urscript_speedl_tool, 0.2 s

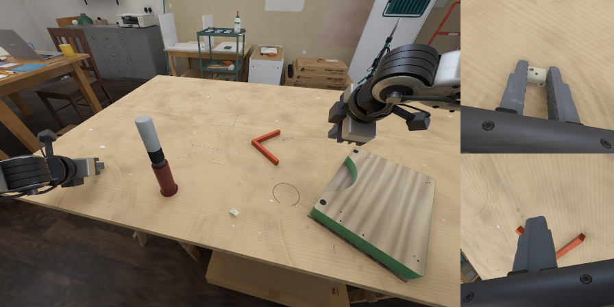R 262 262 367, 10 85 52, -21 53 -82, 0. L -420 398 384, -12 67 74, 99 1 15, 21. Base. Head 4 42. Camera 414, 0 67 74, 100 0 0

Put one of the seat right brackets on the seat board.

speedl(in_tool([0.000, 0.000, 0.000, 0.00, 0.00, 0.00]), a=5) # right
rq_move(255) # right
speedl(in_tool([0.000, 0.000, 0.000, 0.00, 0.00, 0.00]), a=5) # left
rq_move(255) # left
set_base([0.000, 0.000, 0.00])
set_head([0.00, 0.00])
